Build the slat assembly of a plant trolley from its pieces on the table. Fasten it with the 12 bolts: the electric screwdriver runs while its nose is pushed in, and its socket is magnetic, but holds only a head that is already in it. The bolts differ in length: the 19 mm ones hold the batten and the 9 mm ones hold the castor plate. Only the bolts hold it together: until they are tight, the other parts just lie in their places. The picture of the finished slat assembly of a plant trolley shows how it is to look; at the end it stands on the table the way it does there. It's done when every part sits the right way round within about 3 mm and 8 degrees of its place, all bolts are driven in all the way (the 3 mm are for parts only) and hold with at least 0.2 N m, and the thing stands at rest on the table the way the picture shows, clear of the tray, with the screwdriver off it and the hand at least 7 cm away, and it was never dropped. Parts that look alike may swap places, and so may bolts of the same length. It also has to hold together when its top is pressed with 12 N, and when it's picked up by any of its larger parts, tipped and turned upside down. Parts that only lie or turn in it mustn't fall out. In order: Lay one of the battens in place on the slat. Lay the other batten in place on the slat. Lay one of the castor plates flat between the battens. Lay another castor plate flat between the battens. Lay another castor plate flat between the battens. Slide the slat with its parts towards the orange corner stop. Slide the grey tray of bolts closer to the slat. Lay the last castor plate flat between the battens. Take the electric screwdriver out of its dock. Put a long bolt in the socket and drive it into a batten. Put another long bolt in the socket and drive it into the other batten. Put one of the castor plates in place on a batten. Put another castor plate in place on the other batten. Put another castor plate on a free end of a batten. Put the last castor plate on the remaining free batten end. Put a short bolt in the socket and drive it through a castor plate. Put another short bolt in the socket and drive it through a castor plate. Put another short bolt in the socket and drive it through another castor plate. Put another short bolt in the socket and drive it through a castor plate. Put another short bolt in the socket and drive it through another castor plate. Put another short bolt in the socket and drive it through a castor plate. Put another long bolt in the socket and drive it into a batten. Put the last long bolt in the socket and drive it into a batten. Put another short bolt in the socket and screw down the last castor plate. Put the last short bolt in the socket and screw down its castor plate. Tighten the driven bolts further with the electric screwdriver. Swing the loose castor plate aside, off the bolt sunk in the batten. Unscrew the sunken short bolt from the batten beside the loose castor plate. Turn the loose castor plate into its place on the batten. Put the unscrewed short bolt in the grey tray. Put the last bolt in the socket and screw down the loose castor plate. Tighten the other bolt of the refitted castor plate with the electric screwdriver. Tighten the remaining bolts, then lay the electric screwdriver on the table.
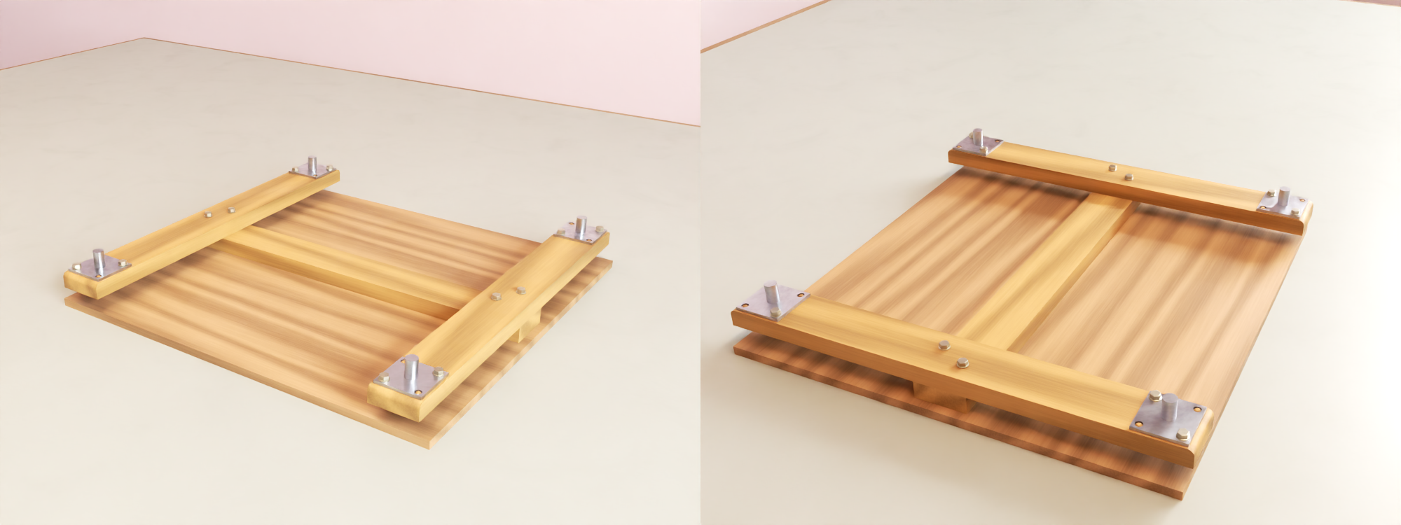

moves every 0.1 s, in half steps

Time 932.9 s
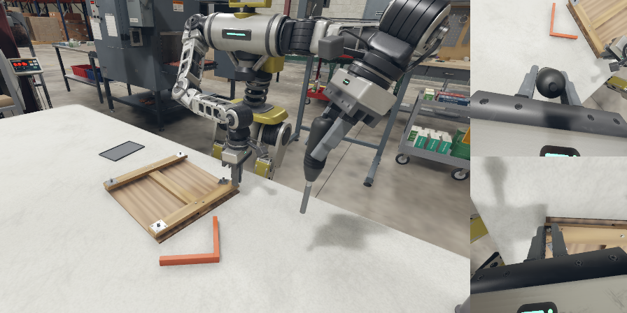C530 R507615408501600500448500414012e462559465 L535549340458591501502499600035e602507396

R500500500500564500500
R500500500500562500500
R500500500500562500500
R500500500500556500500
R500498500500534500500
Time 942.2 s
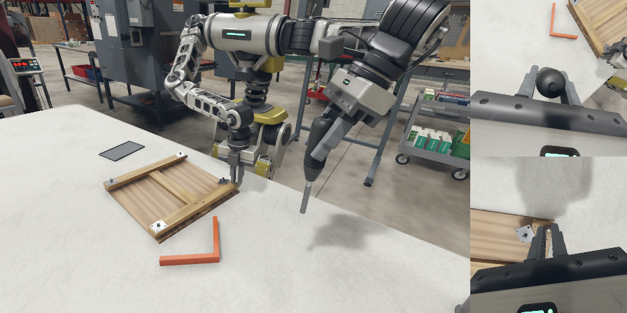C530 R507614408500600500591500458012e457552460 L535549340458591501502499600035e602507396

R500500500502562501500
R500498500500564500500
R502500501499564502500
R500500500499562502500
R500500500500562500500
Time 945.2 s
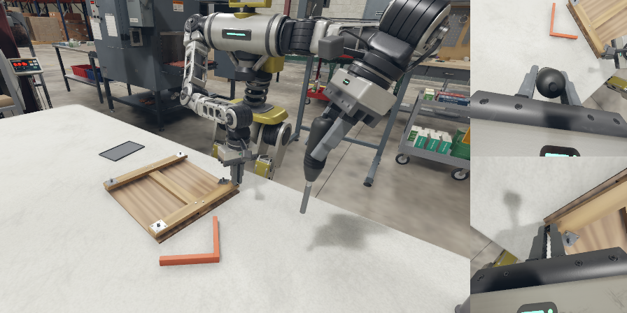C530 R507614408501600500411501455007e468564469 L535549340458591501502499600035e602507396

R499500502500500500497
hold
R500500500
hold
hold
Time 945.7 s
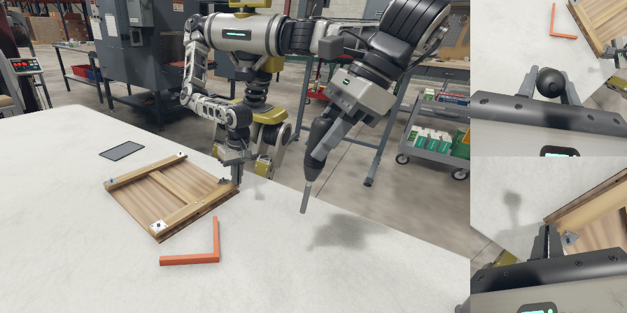C530 R507614408501600500411501455005e468564469 L535549340458591501502499600035e602507396

hold
hold
hold
hold
hold
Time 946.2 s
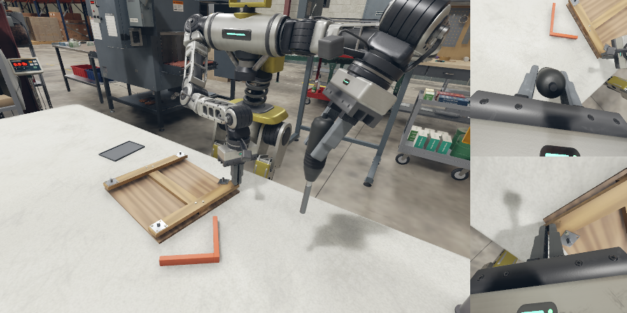C530 R507614408501600500411501455005e468564469 L535549340458591501502499600035e602507396

hold
hold
hold
hold
hold
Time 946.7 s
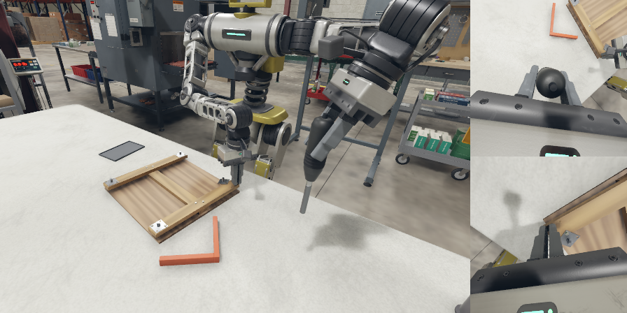C530 R507614408501600500411501455005e468564469 L535549340458591501502499600035e602507396

hold
hold
hold
hold
hold
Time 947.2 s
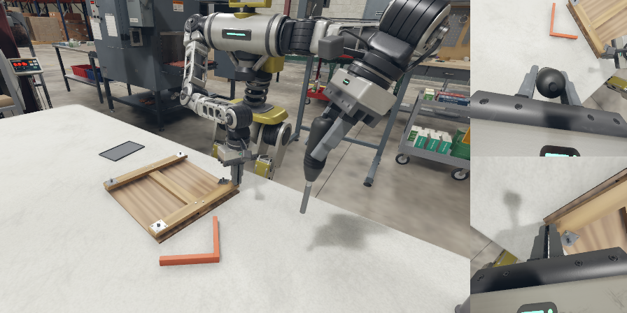C530 R507614408501600500411501455005e468564469 L535549340458591501502499600035e602507396

hold
hold
hold
hold
hold
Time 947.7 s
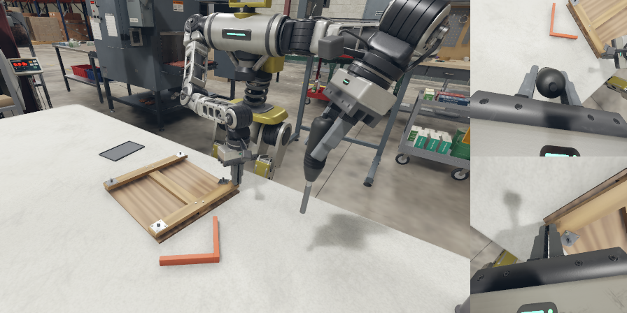C530 R507614408501600500411501455005e468564469 L535549340458591501502499600035e602507396

R500500500500482500500
R500500500500450500500
R500500500500428500500
R500500500500420500500
R500500500500418500500
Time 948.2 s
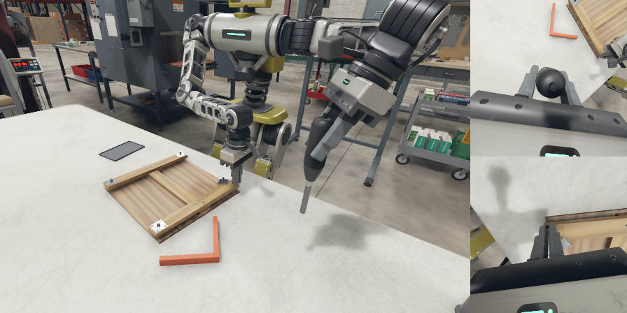C530 R507614408501600501446501416005e465562467 L535549340458591501502499600035e602507396

R500500500500418500500
R500500500500420500500
R500500500498420499500
R500500500498418499500
R500500500500418500500
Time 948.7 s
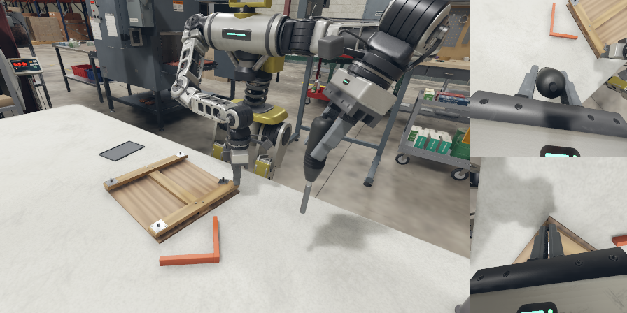C530 R507614408500600501518500402005e461558464 L535549340458591501502499600035e602507396

R500500500500420500500
R500500500500420500500
R500500500500418500500
R500500500500418500500
R500500500498418499500
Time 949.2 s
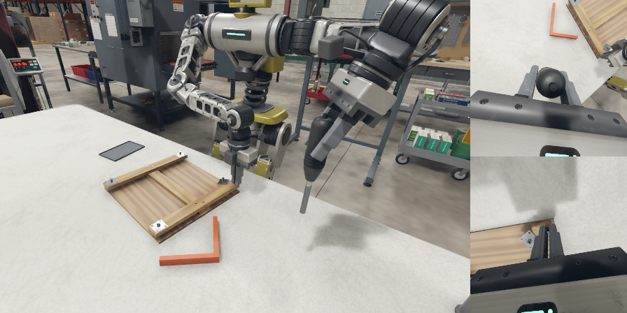C530 R507614408500600501580501440005e459554461 L535549340458591501502499600035e602507396

R500500500498420499500
R500500500500420500500
R500500500500418500500
R500500500500418500500
R500500500500420500500
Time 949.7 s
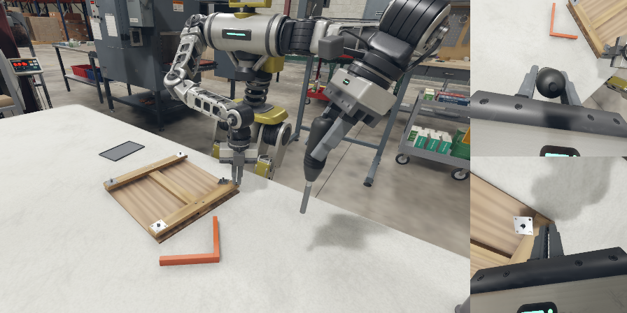C530 R507614408499600500599501511005e457551459 L535549340458591501502499600035e602507396

R500500500500420500500
R500500500500436500500
R500500500500468500500
hold
hold
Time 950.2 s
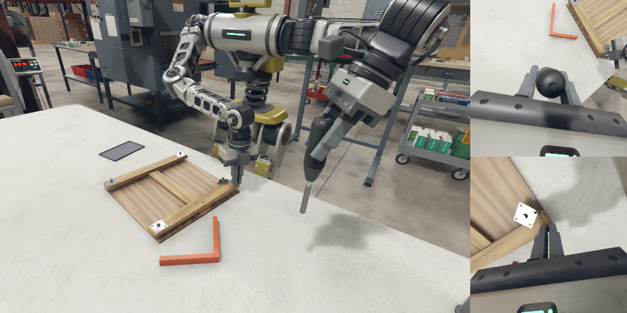C530 R507614408499600500589501545005e456549458 L535549340458591501502499600035e602507396

hold
R500500500500500500514
R500500500500500500507
hold
hold
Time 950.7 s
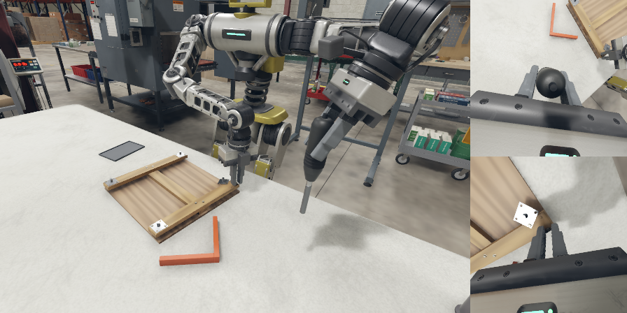C530 R507614408499600500589501545012e456549458 L535549340458591501502499600035e602507396

hold
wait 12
R500500500500510500500
R500500500500532500500
R499500502500554500500
R501500503500562500500
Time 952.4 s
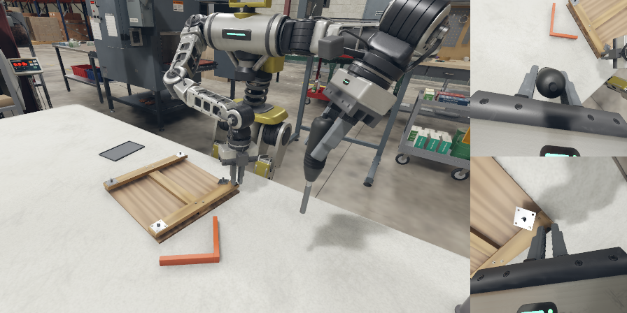C530 R507614408499600500595501531012e457550459 L535549340458591501502499600035e602507396

R502500501500564500500
R502500501500562500500
R500500500500562500500
R500500500500564500500
R500500500500564500500
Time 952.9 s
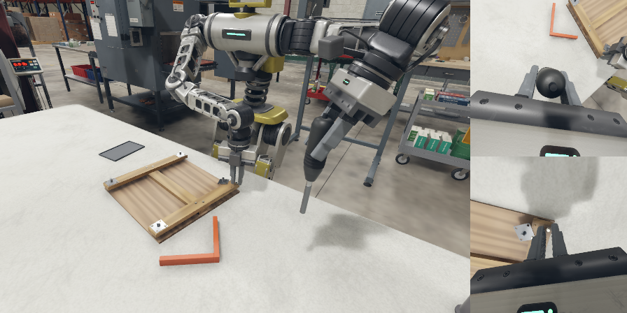C530 R507614408500600501595500468012e458553460 L535549340458591501502499600035e602507396

R499500502500562500500
R499500502500562500500
R500500500502562501500
R500500500502564501500
R500498500499564502500
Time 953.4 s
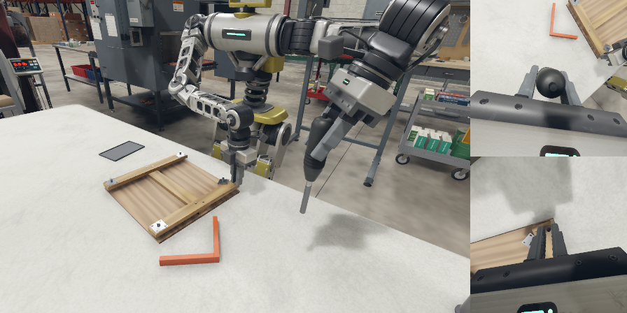C530 R507614408500600501561501421012e460556462 L535549340458591501502499600035e602507396

R499500502499562502500
R499500502500562500500
R500500500500562500500
R500500500500562500500
R500500500500564500500
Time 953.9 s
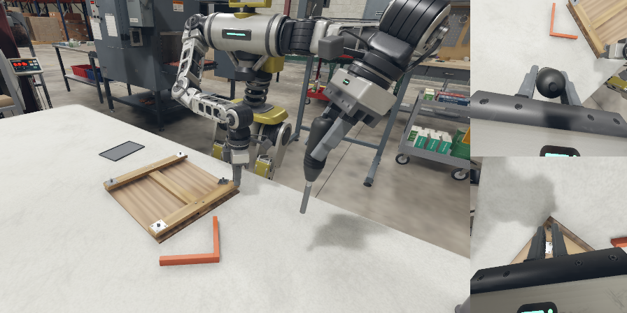C530 R507614408501600501508501400012e462559465 L535549340458591501502499600035e602507396

R500500500500564500500
R501500498500562500500
R503500499500562500500
R502500501500562500500
R501500503500562500500
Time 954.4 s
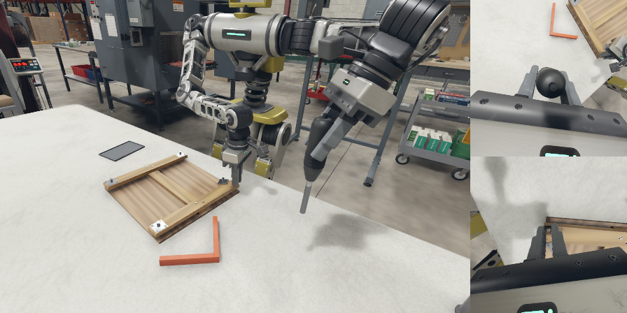C530 R507614408501600501457501410012e465562467 L535549340458591501502499600035e602507396

R500500500500564500500
R500500500502564501500
R500500500502562501500
R500500500500552500500
R500498500499530502500
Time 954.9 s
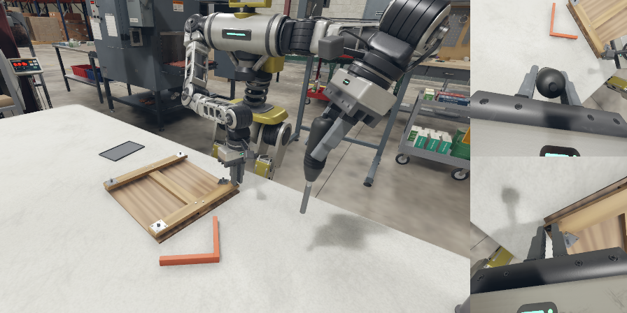C530 R507614408501600500413501451012e469564469 L535549340458591501502499600035e602507396

hold
R500500500500500500500
hold
hold
hold
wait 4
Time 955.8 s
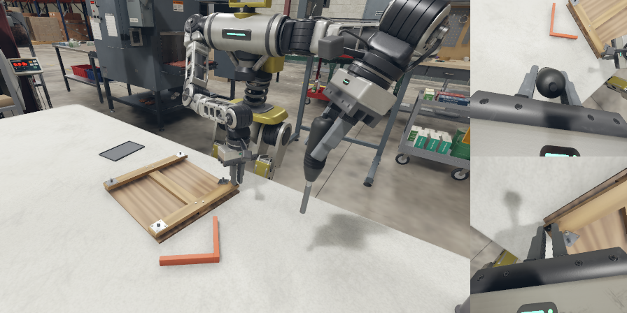C530 R507614408501600500411501455012e469565470 L535549340458591501502499600035e602507396

R499500502500500500496
hold
R500500500500500500497
hold
hold
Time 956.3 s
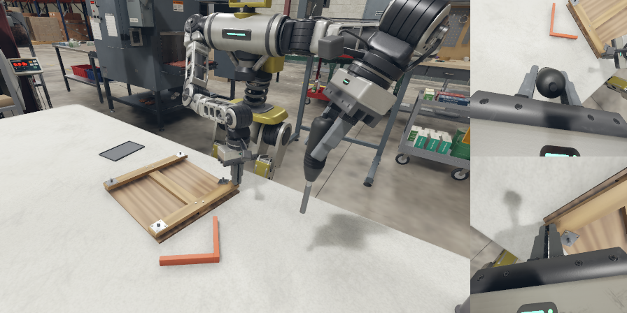C530 R507614408501600500411501455005e469565470 L535549340458591501502499600035e602507396

R500500500500500500504
hold
hold
hold
hold
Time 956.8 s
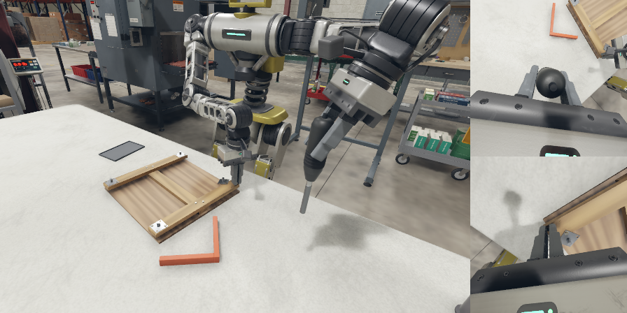C530 R507614408501600500411501455005e469565470 L535549340458591501502499600035e602507396

hold
hold
hold
hold
hold
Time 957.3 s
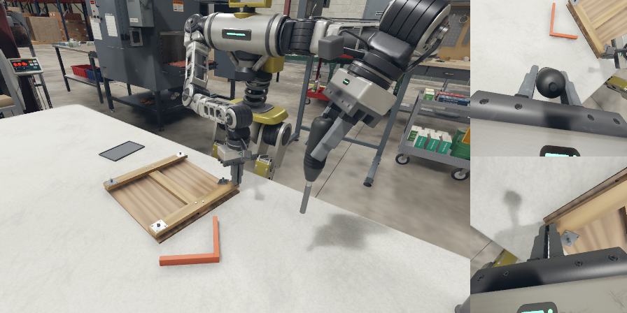C530 R507614408501600500411501455005e469565470 L535549340458591501502499600035e602507396

hold
hold
hold
hold
hold
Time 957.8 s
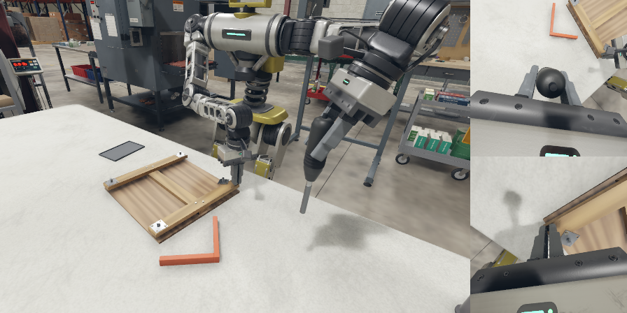C530 R507614408501600500411501455005e469565470 L535549340458591501502499600035e602507396

hold
hold
hold
hold
hold
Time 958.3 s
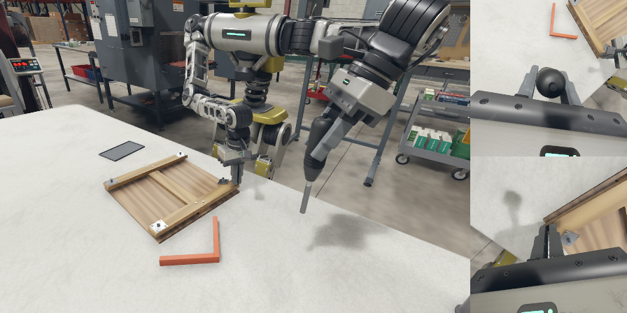C530 R507614408501600500411501455005e469565470 L535549340458591501502499600035e602507396

hold
R500500500498492499500
R500500500498464499500
R500500500500434500500
R500500500500422500500
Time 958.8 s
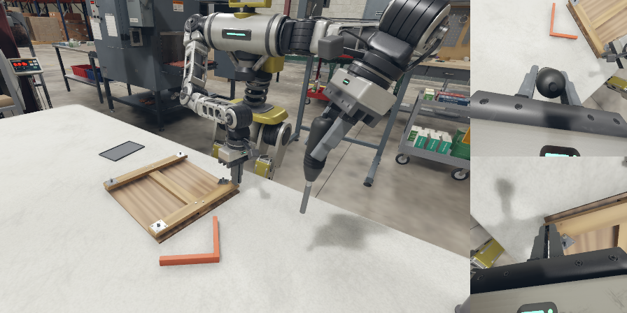C530 R507614408501600500425501434005e467564469 L535549340458591501502499600035e602507396

R500500500500420500500
R500500500500418500500
R500500500500418500500
R500500500500420500500
R502500501500420500500
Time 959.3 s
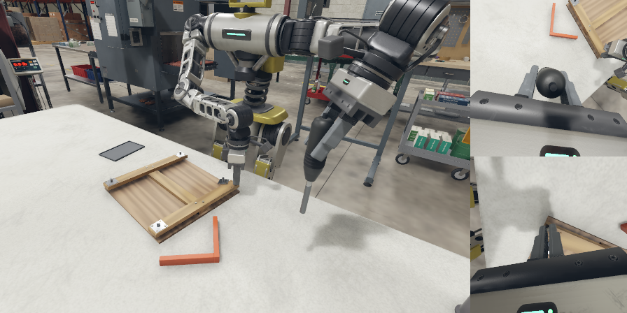C530 R507614408500600501490501401005e463560465 L535549340458591501502499600035e602507396

R502500501500418500500
R500500500498418499500
R500500500501418498500
R500500500500420500500
R502500501500420500500
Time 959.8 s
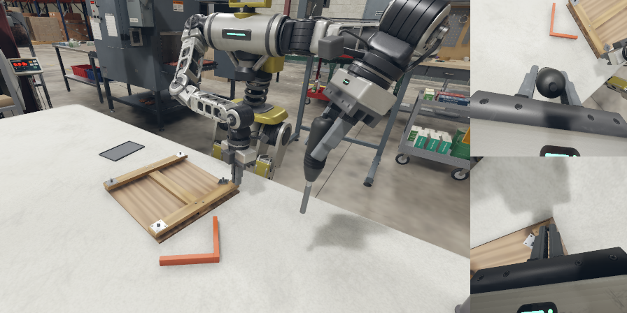C530 R507614408499600501566501425005e461556463 L535549340458591501502499600035e602507396

R502500501500418500500
R502500501501418498500
R502500501501418498500
R500500500500420500500
R500500500498420499500
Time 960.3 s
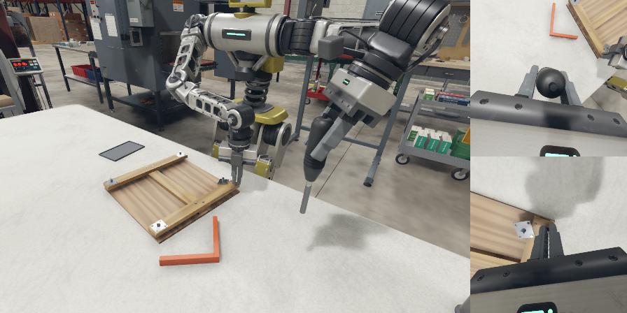C530 R507614408499600501598501482005e458552460 L535549340458591501502499600035e602507396

R500500500498418499500
R500500500500418500500
R500500500500426500500
R500500500500456500500
hold
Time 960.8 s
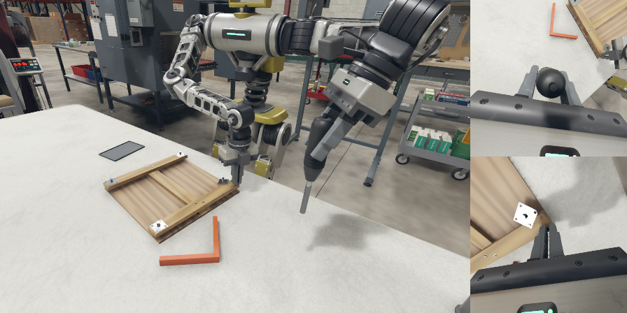C530 R507614408499600500589501545005e457550459 L535549340458591501502499600035e602507396

R500500500500498500500
hold
hold
R500500500500500500514e498492496
R500500500500500500507
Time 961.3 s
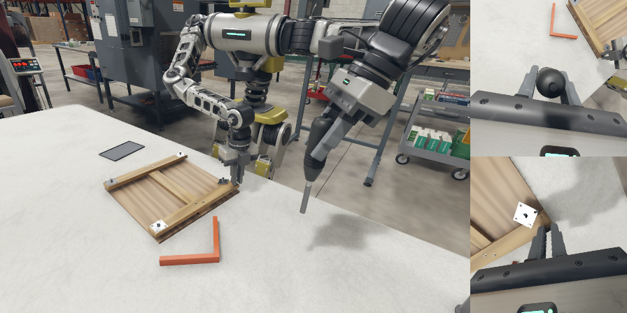C530 R507614408499600500589501546010e456549458 L535549340458591501502499600035e602507396

hold
hold
hold
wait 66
R499500502500520500500
R499502502501562498500
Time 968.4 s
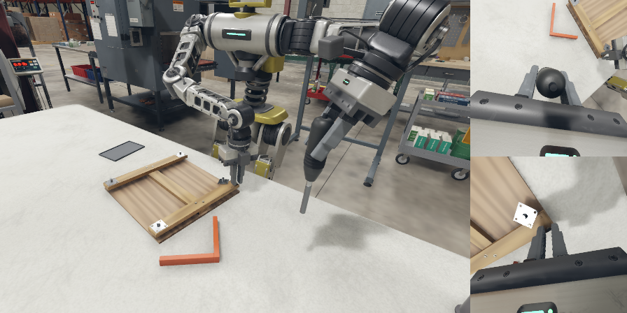C530 R507614408499600500591501541012e456549458 L535549340458591501502499600035e602507396

R499504502501594498500
R500502500501606498500
R500500500500608500500
R500500500499608502500
R500500500499606502500
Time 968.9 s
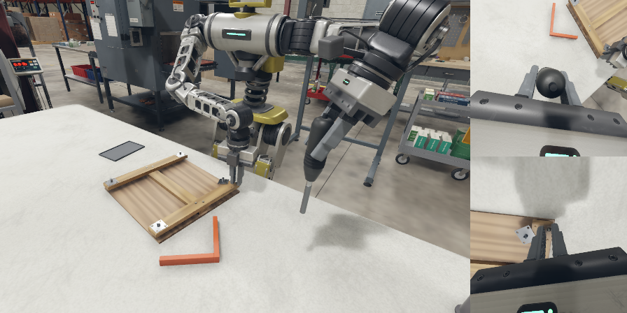C530 R506615408500600500587500451012e458554461 L535549340458591501502499600035e602507396

R502500501500606500500
R500500500500608500500
R500500500500608500500
R500500500500608500500
R500500500500606500500e511512509
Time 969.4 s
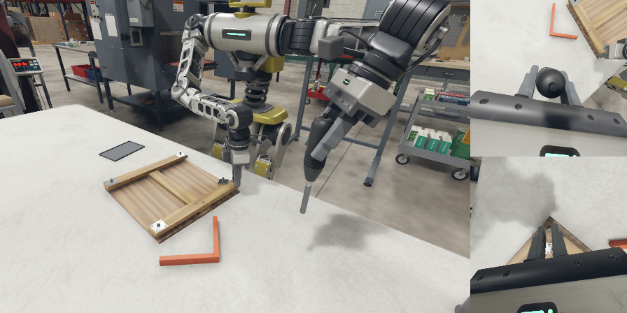C530 R507614408501600500508500400012e462559465 L535549340458591501502499600035e602507396

R500500500499606502500e505504503
R499500502501608503500e501500498
R501500503502588501500e499498497
R500500500500546500500
hold
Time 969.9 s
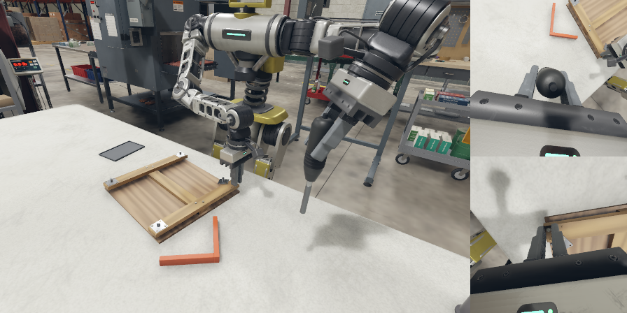C530 R507615408500600500435500424012e462560465 L535549340458591501502499600035e602507396

hold
R500498500500500500500
hold
hold
R500500500
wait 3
R500500500500502500500
R500500500500534500500e498498499
R499500502500578500500e498498499
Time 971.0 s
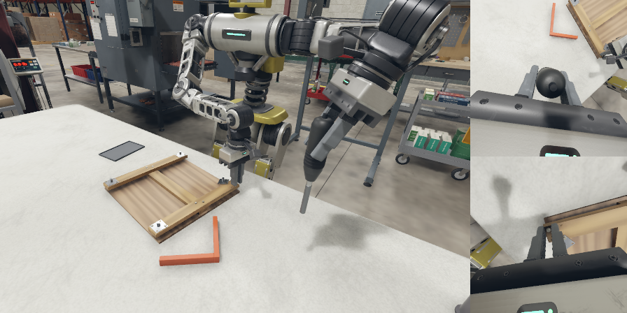C530 R507614408500600500428500431012e462559465 L535549340458591501502499600035e602507396

R499500502500606500500e497498501
R499500502500612500500e498500499
R500500500500614500500e498500499
R500500500500614500500e500500500
R502500501500614500500e500498500
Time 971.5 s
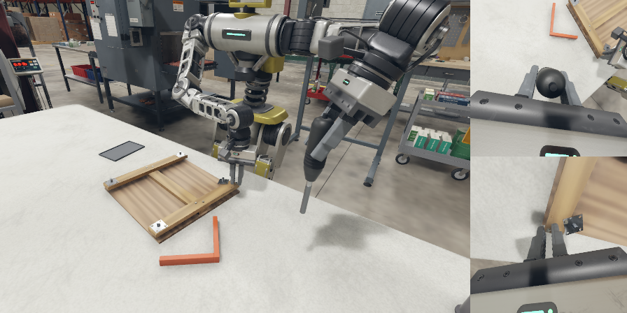C530 R507614408500600500406500534012e462559465 L535549340458591501502499600035e602507396

R501500503500614500500e500498500
R500500500500614500500e498498499
R500500500500614500500e498500499
R500500500500616500500e498500499
R500498500500614500500e498498499
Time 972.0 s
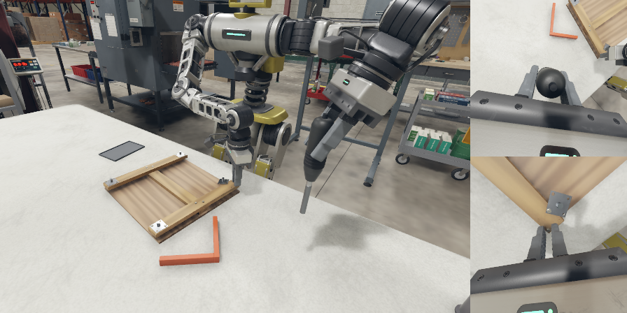C530 R507615408500600500473500596012e462559465 L535550340458591501502499600035e602507396

R500498500500580500500
R500500500500536500488
hold
hold
hold
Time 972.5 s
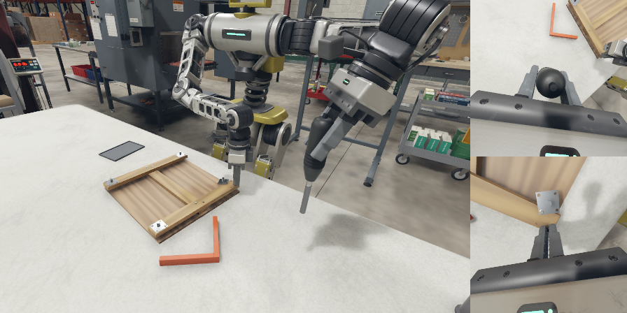C530 R507614408500600500509500600005e462559465 L535549340458591501502499600035e602507396

R500500500500498500500
R500500500500466500500
R499500502500422500500
R499500502500394500500e481478486
R499500502500386500500
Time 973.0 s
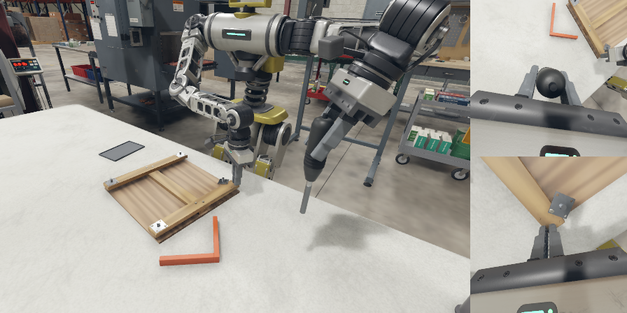C530 R507614408500600500453500588005e460557463 L535549340458591501502499600035e602507396

R500500500500386500500
R500500500500386500500
R500500500500386500500
R500502500500386500500e490476486
R499502502500386500500
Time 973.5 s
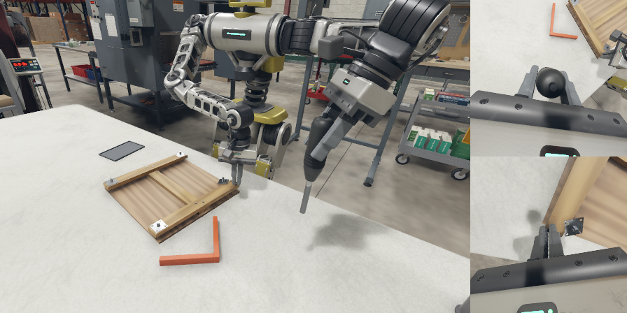C530 R507614408500600499400500503005e457551460 L535549340458591501502499600035e602507396

R499500502500386500500
R499500502502386501500
R499500502502388501500
R497500501500420500500
R497500501500464500500
